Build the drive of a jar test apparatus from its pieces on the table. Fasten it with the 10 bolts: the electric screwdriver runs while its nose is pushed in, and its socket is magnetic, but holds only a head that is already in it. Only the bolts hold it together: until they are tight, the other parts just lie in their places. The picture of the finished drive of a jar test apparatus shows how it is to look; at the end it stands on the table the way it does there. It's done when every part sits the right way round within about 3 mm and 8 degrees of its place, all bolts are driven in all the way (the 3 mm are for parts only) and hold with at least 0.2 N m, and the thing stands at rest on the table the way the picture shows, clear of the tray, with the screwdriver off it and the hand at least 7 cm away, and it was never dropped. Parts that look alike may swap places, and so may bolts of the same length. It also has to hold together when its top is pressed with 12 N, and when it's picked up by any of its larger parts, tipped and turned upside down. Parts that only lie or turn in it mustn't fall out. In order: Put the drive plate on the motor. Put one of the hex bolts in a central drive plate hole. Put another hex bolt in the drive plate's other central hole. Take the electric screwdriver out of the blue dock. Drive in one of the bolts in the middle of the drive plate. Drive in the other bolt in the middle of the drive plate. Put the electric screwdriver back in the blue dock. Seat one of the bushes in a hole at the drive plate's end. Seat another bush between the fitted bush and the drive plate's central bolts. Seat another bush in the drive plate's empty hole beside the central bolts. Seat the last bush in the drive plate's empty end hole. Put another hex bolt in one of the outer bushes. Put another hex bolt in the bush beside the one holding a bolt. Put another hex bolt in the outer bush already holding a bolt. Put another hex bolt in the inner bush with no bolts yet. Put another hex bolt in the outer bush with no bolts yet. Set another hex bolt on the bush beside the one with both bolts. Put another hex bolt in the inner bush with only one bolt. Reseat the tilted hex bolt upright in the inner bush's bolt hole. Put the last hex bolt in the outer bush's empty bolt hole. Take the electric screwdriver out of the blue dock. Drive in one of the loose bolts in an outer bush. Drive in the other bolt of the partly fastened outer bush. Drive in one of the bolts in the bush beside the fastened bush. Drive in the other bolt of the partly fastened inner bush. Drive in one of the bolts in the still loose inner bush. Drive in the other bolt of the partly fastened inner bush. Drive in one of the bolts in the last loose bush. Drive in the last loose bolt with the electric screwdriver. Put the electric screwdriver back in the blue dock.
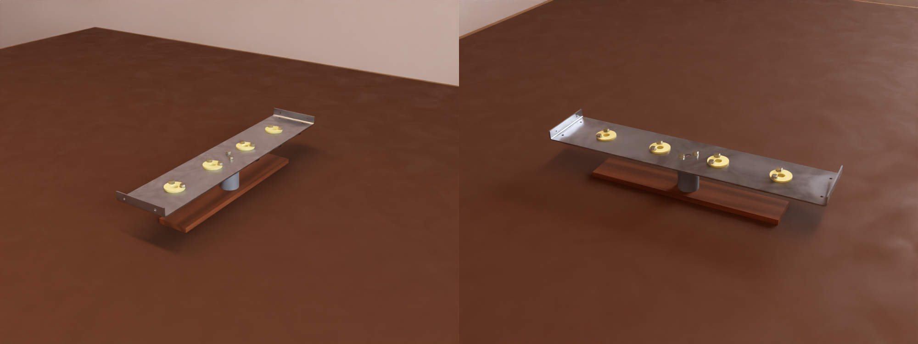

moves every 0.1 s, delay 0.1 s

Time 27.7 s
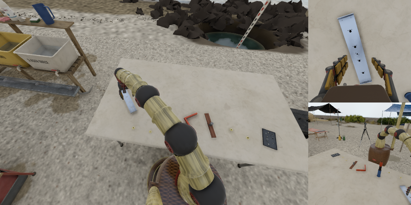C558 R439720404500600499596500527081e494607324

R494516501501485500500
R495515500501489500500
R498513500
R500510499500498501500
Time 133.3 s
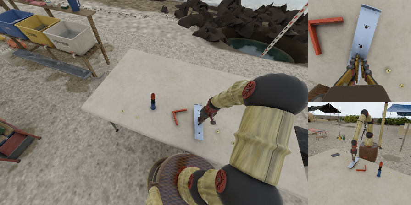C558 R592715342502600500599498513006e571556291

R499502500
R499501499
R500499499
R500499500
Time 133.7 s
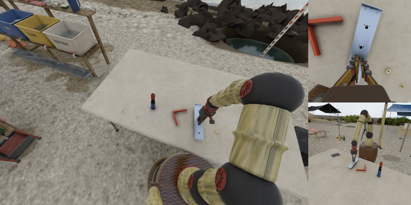C558 R591716342503600498599497513006e570557292

hold
R500499500501500500500
R500499500503500500500
R500499499506500501500
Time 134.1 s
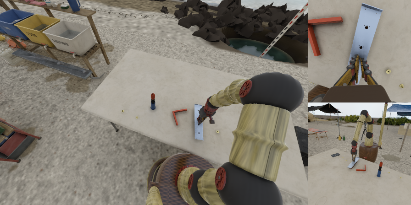C558 R591716343503600498599497513006e571557293

R500500497509500502500
R501500496509500501500
hold
hold
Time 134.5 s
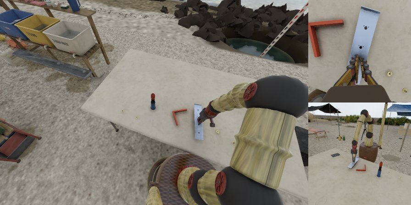C558 R592717342501600509599497513006e571556289

hold
hold
hold
hold
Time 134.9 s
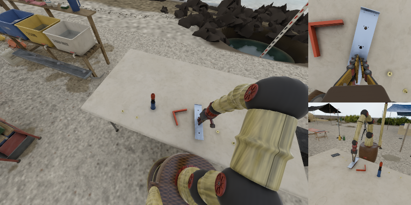C558 R592717342502600510599497513006e571556288

hold
R499498499500500500514
R499498499500500500504
hold
R500499499
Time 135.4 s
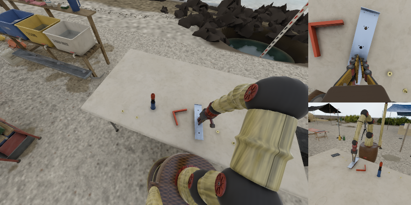C558 R592717342502599510599497513006e571556288

hold
hold
hold
hold
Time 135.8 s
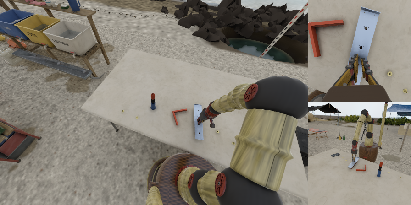C558 R592717342502600510599497513010e571556288

hold
hold
hold
hold
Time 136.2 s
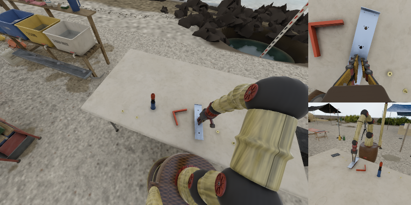C558 R592717342502600510599497513010e571556288

hold
hold
hold
hold
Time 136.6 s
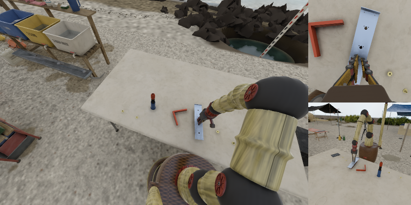C558 R592717342502600510599497513010e571556288

hold
hold
hold
hold
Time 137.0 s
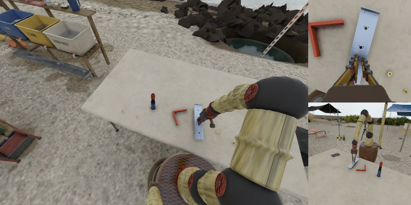C558 R592717342502600510599497513010e571556288

hold
hold
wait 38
R500496499
R501488499
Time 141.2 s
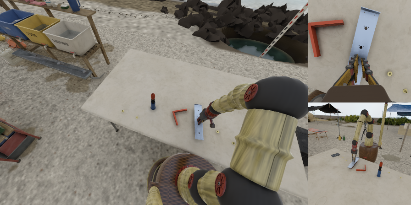C558 R592717342502600510599497513010e571556288

R504481497500503501500
R511481494500510501500
R518486491500515502500
R522492491500518502500
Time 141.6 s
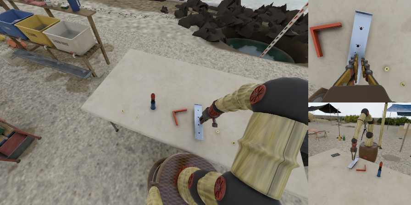C558 R595710341501600510600498504010e571552284

R523496491500519502500
R522499491499519502500
R521499491499518501500
R521500490499518501500
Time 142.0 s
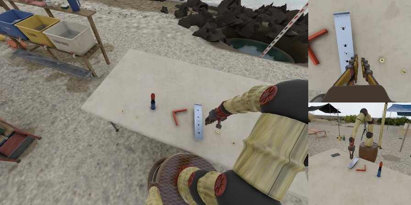C558 R604709338500600509597502476010e575552282

R521500490500519501500
R521500490500519501500
R521500490499518501500
R521501490499518501500
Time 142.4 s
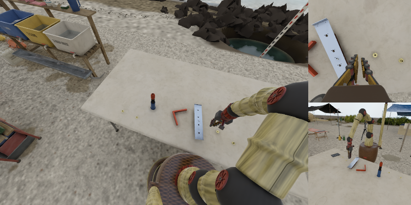C558 R613710334500600509587504451010e579552281

R521501490499518501500
R520501490500519501500
R519501490500519501500
R520500490499518501500
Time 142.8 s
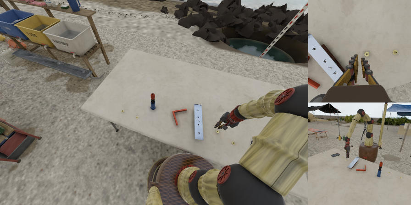C558 R622711331500600508570505429010e584554281

R521500491499518501500
R521500491499519501500
R520501491499519501500
R521500491500518500500
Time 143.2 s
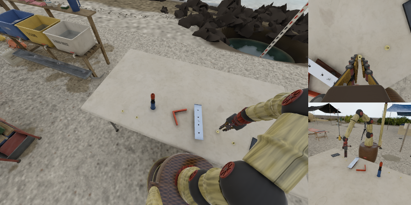C558 R631712327499600506548506412010e590555281

R520501490500518500500
R520500489499518500500
R520500489499519501500
R520500490500519501500
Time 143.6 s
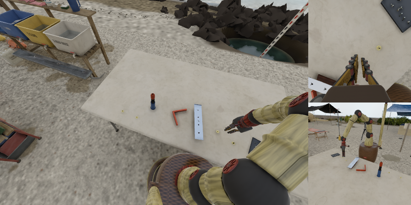C558 R641713324500600506523506403010e595557280

R521500490500518500500
R521500491499518500500
R520500491499518501500
R520500490499519501500
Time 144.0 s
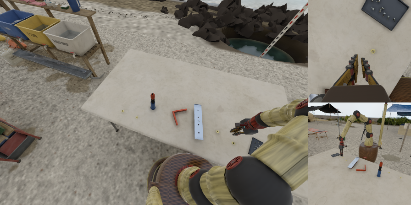C558 R650713320500600505495505400010e600559279

R520500490499519500500
R520500490499518500500
R520501490499518500500
R520501490500519500500
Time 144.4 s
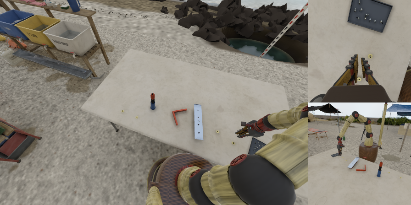C558 R659714316499600504468504405010e605561278

R519501491500519500500
R520499491499518500500
R520499490499518500500
R520500491499518500500
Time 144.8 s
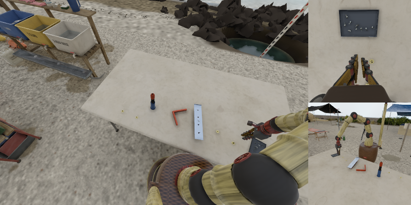C558 R669715313499600503443502418010e610564276

R520500491499519500500
R521499491500519500500
R521499491500518500500
R520500490499518500500
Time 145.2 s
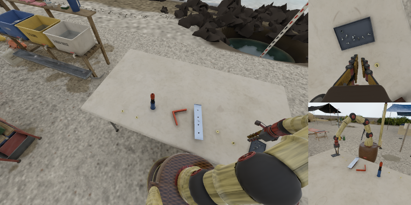C558 R678716309499600503423501437010e615567275

R520501489499518500500
R520501489499519500500
R521501490499519499500
R520502490499518499500
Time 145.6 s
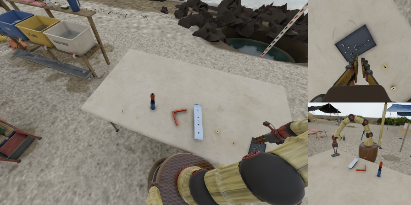C558 R687717305499600502408500460010e621570274

R519503490500518500500
R520503491500518500500
R519506492499518500500
R516511493499515499500
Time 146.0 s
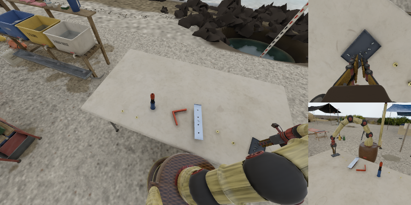C558 R696719301499600501401499486010e626575272

R511514495500511499500
R505513497500506499500
R501509498
R499504499
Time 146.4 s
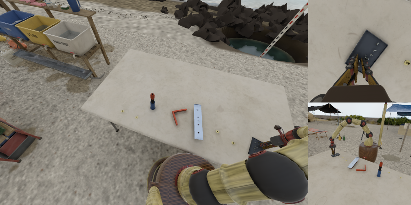C558 R700725300499600501400499500010e630581272

hold
hold
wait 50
R499499499500498500500
R499499499500495500500
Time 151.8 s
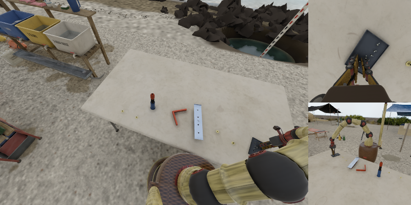C558 R701726300500600501400500500010e631581272

R499500499500494500500
R499501498500495500500
R499503498
R499503499
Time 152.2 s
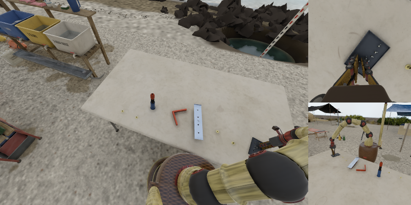C558 R701727300499600500400499493010e631582272

R499502499
hold
R499499499500500500497
hold
hold
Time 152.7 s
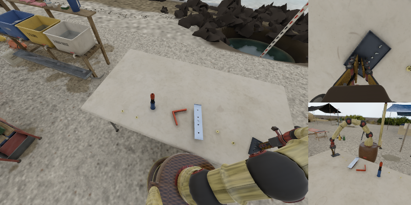C558 R701728299499600500400499492010e632583273

R499499499500500499504
hold
hold
hold
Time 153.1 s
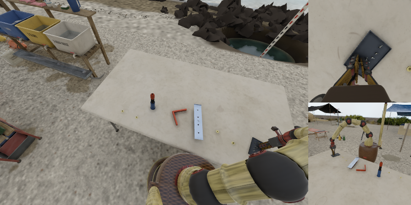C558 R701728299500600500400500492006e632583273

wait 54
R499498499
R498493497
R497487493500499500500
R494487481500498500500
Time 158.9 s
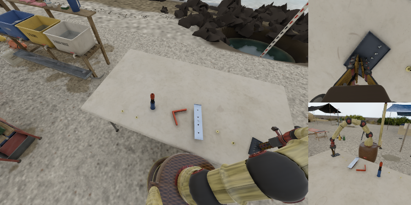C558 R700727299500600500400500492006e631582272

R491491468500497500500
R488495460500497501500
R489495459500497500500
R491498463500497500500
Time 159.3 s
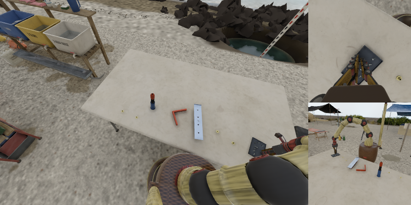C558 R697724285500600501401500488006e629577266

R492500469499497500500
R494502478499498500500
R496504486
R497505492500499500500
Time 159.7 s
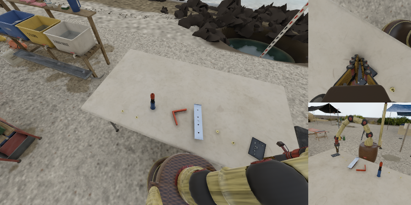C558 R695725274500600500401500484006e628574259

R498505497
hold
hold
R499498499
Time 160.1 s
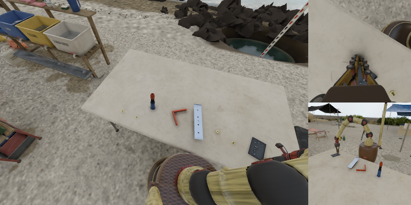C558 R694727273500600500401500484006e629575258

hold
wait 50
R499497500
hold
hold
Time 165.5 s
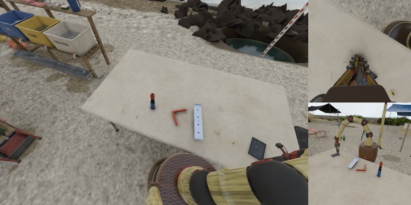C558 R694727273500600500401500484006e629575258

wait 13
R499498499500500500514
R499498499500500500504
hold
hold
hold
hold
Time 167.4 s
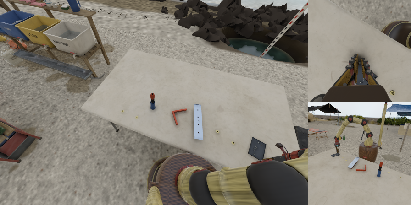C558 R694727273500600500401500484011e629575258

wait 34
R499498499500500500503
R499495499502500500500
R499493500505501500500
R499493500510502501500
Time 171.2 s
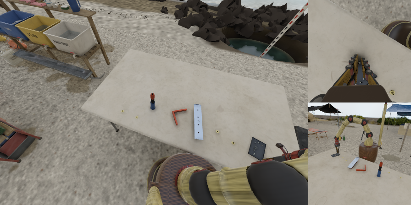C558 R694727273500600501401500483011e629575258

R498495500514503501500
R499497501516503501500
R499497501518503502500
R499498501518504502500
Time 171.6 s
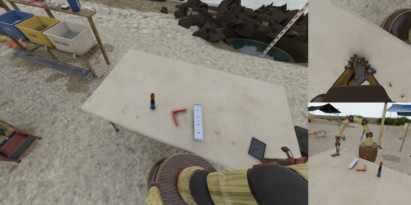C558 R694725273499598519401501487014e629574252

R499498501518504502500
R499498501517503502500
R499499501516503502500
R499500501513502502500
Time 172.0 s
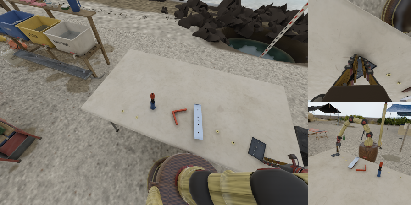C558 R694725274497590542400500492014e631579243

R499502500510501501500
R499503500506501500500
R498503500
R498501500
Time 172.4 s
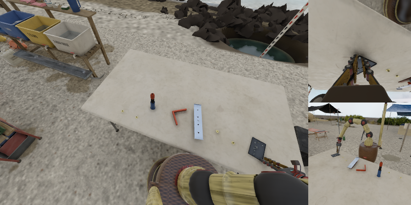C557 R694726275496583555400499494014e633583239

hold
hold
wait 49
R499500500500499500500
R499500500500497500500
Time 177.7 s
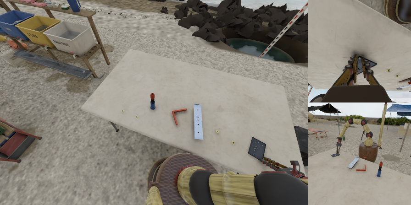C557 R694726275496583556400499495014e633584238

R499500500500497501500
R499500500500498501500
R499500500500499500500
hold
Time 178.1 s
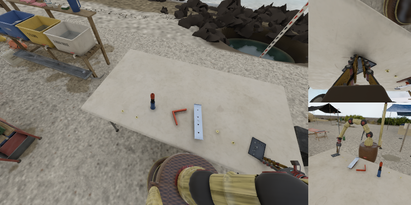C557 R694726275494583555400499491013e634585239

hold
hold
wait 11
R498500501
hold
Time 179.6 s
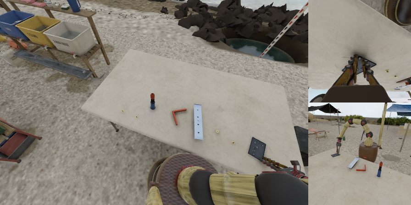C557 R694727275494583555400499491013e634584239

R498500502
hold
hold
hold
hold
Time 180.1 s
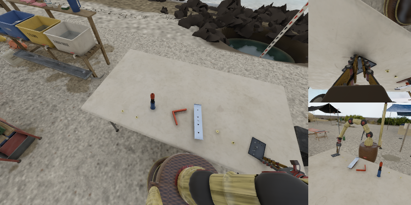C557 R694727275494583555400499491013e634584239

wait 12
R498500501500500500487
hold
hold
hold
hold
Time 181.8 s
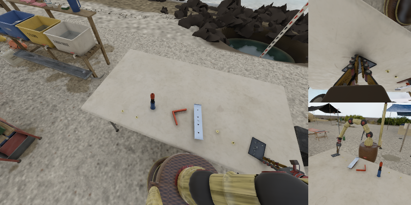C557 R694727276495583555400500491007e634584239

hold
hold
hold
hold
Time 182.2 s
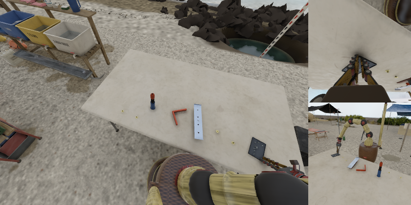C557 R694727276495583555400499491006e634584239

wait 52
R497494500
R496487501500499500500
R490481506499498498500
R479480513497496497500
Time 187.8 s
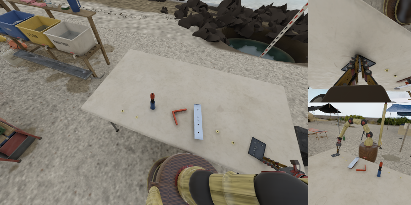C557 R693725276494583555400499491006e633583239

R469483520496494496500
R464487524495492495500
R460492527494491495500
R457493530494491495500
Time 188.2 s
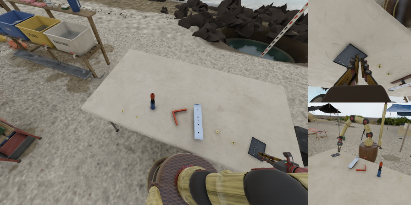C557 R682718284496587550402505483006e623572245

R455494531494491495500
R455493531493490495500
R455492531493490495500
R455492532494490496500
